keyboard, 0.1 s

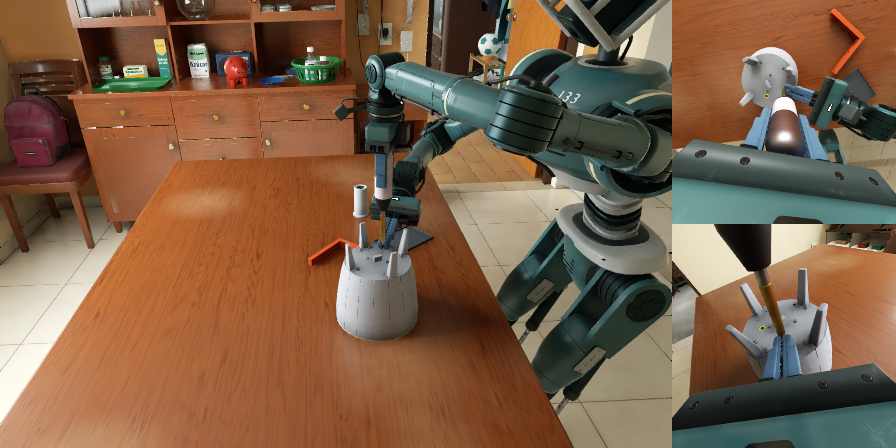R 91 561 935, -33 41 -85, -93 -1 36, 1. L 87 400 922, 1 100 1, 34 -1 94, 36. Base. Camera 716, -1 48 88, 100 3 0

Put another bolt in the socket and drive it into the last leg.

R> x1 L> x35
